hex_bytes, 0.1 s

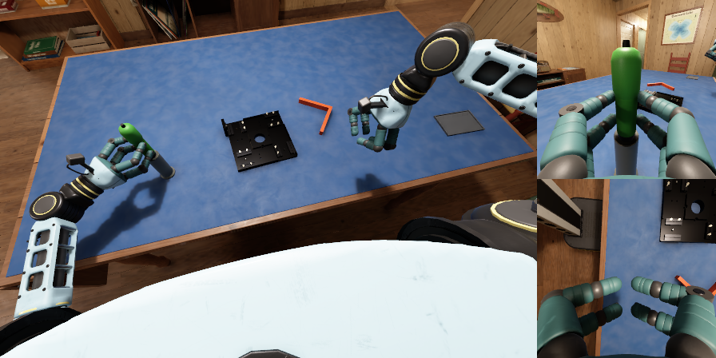R 225 418 311, -25 97 -8, -33 0 95, 9, tips 19 -13 109, 19 13 109, -19 13 109, -19 -13 109. L -338 453 318, 62 1 79, 79 0 -62, 22, tips 19 19 129, 19 -20 131, -19 -19 131, -19 19 131. Base. Camera 1369, 0 90 44, 100 0 0

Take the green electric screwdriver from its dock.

800800800800800800EB28008008008008008008008008008008008008267FE800800800800EF5800800800800800800800800800800800800800800800
